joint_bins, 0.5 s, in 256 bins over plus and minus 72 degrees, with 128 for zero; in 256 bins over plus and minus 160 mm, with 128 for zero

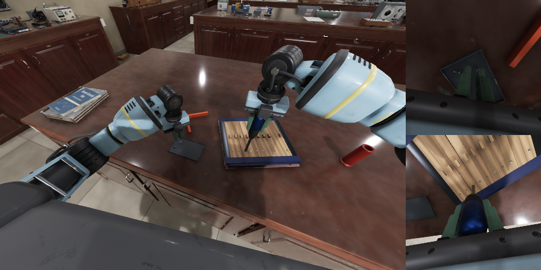R joints 116 23 -81 85 -93 98 -112, 557 -99 179, -1 0 -100, -11 -99 0, 35. L joints 82 28 -50 86 55 -105 82, 564 206 42, 0 0 -100, 65 -76 0, 11. Torso joints 384. Base. Head 12 50. Camera 199 16 522, 63 13 -76, 20 -98 0

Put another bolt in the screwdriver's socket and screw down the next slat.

128 128 128 128 128 128 128 58 127 129 129 128 128 129 209 26 128 128 128 128 128 128
